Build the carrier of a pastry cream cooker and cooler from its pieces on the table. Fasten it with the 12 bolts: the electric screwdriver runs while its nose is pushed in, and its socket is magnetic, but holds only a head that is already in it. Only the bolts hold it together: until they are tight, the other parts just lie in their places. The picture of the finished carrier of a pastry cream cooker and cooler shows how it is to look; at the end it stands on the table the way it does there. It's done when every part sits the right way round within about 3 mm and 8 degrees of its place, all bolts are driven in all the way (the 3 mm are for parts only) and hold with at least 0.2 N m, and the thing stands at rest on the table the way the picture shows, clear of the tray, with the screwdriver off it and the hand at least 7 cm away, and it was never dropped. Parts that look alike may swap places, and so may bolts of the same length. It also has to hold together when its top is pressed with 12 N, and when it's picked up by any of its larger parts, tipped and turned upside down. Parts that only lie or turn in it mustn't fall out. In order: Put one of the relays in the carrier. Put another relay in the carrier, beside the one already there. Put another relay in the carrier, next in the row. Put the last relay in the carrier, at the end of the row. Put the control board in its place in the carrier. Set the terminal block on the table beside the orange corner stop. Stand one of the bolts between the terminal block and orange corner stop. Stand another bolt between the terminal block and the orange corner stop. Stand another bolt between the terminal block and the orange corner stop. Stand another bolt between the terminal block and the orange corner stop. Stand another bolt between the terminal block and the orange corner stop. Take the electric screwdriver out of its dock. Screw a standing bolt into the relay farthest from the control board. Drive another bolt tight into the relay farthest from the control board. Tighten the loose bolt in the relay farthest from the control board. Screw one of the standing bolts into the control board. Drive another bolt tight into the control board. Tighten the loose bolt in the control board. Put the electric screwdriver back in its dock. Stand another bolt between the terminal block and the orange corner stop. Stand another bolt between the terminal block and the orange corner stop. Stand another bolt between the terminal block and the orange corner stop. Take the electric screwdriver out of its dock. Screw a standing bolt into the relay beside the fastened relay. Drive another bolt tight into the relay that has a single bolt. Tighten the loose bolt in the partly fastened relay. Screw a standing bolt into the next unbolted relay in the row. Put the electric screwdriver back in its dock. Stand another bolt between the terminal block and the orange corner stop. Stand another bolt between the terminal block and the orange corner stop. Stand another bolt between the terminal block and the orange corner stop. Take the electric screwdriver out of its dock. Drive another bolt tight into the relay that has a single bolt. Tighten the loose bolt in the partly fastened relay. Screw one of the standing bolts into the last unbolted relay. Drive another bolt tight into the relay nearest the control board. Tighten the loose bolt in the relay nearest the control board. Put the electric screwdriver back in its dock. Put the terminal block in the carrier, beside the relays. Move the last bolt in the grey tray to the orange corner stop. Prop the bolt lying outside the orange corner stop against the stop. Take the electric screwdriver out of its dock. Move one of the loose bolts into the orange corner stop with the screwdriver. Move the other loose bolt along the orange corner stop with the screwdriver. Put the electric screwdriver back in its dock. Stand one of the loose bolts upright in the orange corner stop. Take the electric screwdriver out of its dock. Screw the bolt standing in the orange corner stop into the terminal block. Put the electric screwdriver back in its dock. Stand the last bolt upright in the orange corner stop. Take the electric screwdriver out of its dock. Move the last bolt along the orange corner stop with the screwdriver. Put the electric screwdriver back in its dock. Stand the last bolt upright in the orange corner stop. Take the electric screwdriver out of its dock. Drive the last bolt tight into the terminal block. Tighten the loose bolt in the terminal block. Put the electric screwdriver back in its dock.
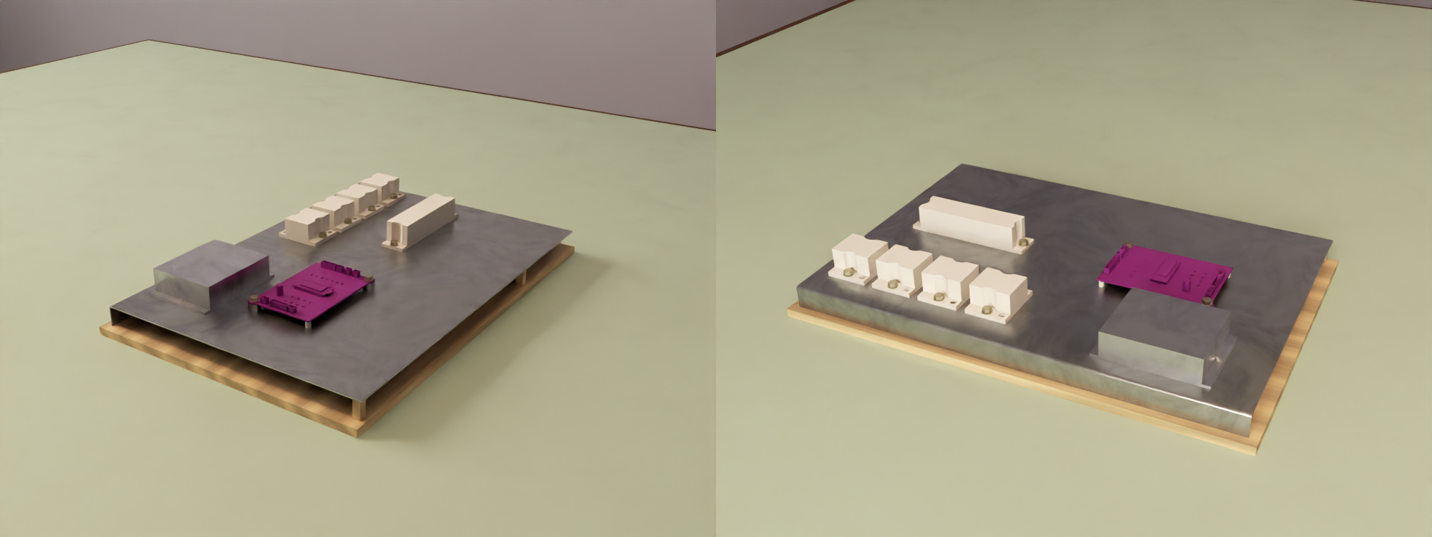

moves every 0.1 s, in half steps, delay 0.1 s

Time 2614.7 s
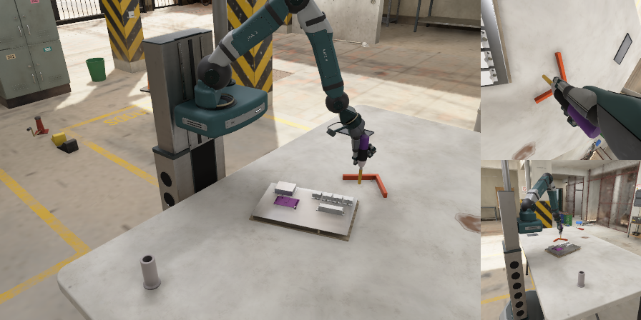C527 R609659554559550437524564573000t573591579i522555587m505544573e541530570

R489516493
hold
hold
R500498500
